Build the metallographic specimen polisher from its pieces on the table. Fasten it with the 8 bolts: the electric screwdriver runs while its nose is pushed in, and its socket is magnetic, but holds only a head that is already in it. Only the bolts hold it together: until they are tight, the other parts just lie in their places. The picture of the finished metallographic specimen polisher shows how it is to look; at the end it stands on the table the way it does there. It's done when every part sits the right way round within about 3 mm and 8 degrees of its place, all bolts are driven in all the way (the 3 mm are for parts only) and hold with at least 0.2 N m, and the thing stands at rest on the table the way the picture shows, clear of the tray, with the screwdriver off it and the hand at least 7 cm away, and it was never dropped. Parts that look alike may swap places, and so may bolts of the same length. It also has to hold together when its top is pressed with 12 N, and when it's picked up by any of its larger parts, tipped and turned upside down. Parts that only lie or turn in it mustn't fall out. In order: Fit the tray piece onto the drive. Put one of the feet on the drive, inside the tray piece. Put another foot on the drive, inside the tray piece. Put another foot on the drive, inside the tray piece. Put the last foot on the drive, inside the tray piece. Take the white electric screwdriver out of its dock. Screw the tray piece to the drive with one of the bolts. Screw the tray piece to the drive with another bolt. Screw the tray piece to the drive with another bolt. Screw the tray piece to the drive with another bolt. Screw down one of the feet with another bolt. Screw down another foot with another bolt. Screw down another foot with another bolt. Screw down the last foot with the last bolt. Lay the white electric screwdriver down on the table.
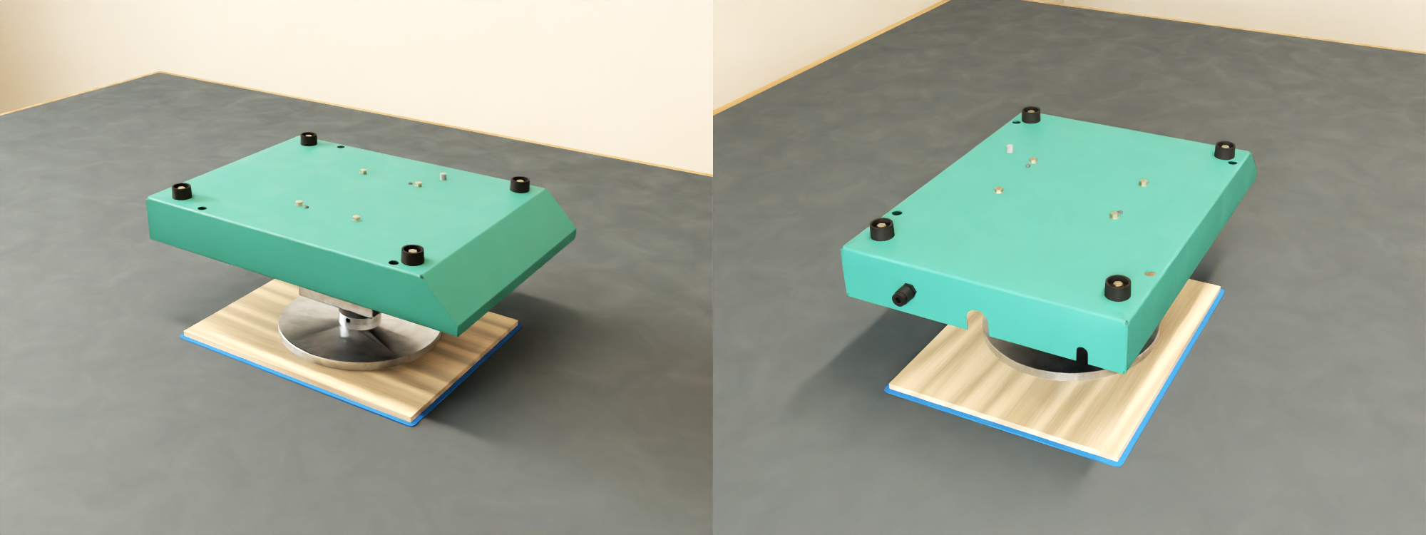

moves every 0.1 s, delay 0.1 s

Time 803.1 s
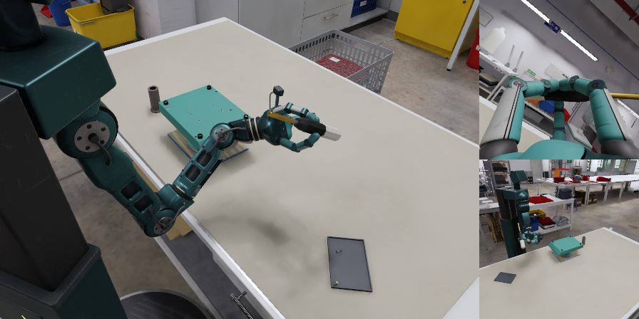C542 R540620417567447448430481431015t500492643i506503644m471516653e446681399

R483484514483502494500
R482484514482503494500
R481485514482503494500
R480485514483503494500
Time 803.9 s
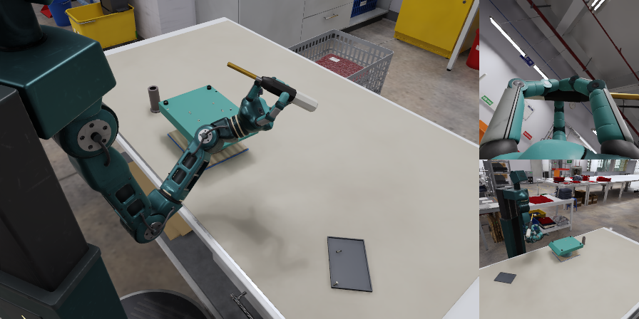C542 R523607431550416479420463453015t500492643i506503643m471516653e440683396

R481490516483504493500
R480490517483504493500
R480491517483504493500
R480492516484504492500
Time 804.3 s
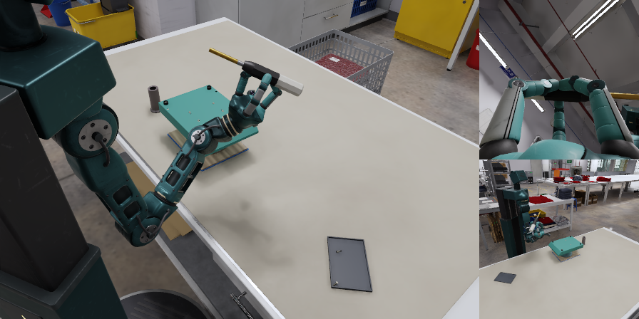C542 R514603439540408499413462468015t500492643i506503643m472516653e437683394

R479493517484504492500
R479494518484505492500
R486496512489503495500
R494498505495501498500
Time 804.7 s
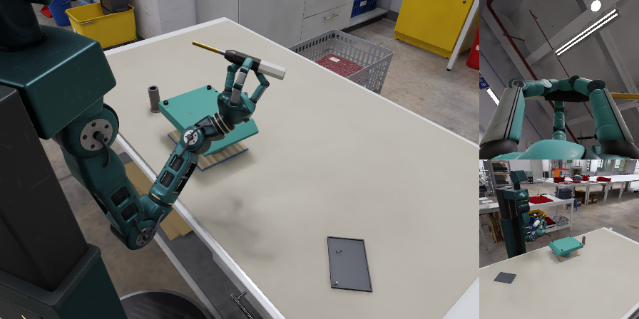C542 R505600447530407519407467483015t500492643i506503643m472516653e435684392

hold
hold
hold
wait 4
R496498503497501498500
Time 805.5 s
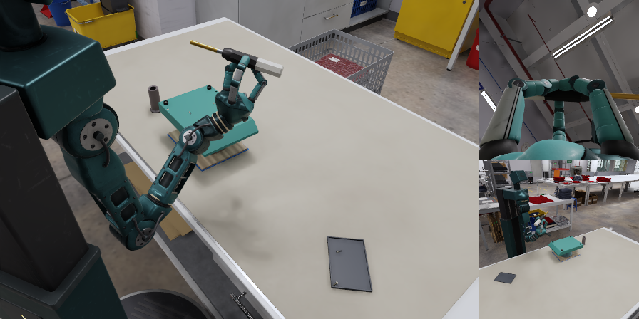C542 R505600448529407521407467484015t500492643i506503643m472516653e435684391

R488497511491503495500
R482496517486504493500
R480497519484505491500
R480498519485506491500
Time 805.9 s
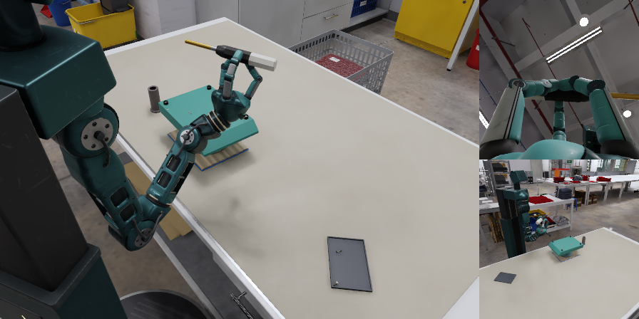C542 R500599452524408531405471491015t500492643i506503644m472516653e434684391

R479499519485506491500
R478500519485505490500
R478500519485505490500
R478501520485505490500
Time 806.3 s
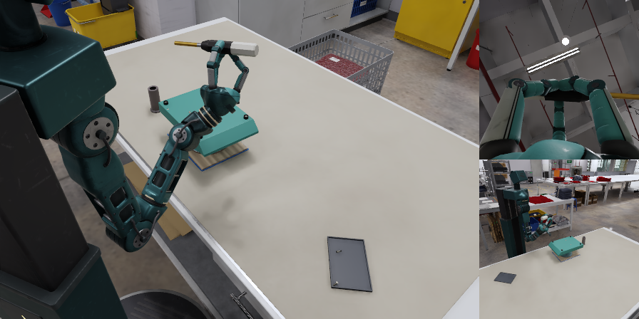C542 R491599461515415550401485504015t500492643i506503644m472516653e432684390

R478502521485505490500
R479503521486506490500
R479504520486506489500
R479505519486505489500
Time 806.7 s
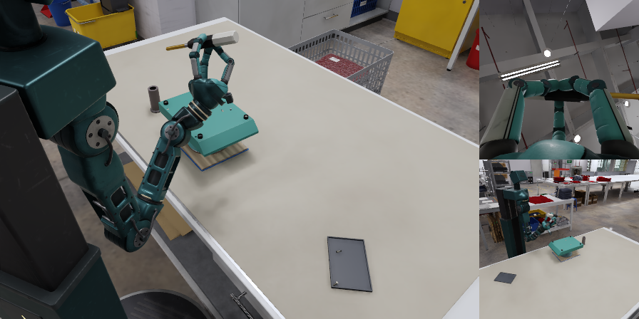C542 R481601471508426567401502514015t500492643i506503644m472516653e432684390

R478505519486505489500
R478505519487506489500
R478507519487506489500
R478508520486506488500
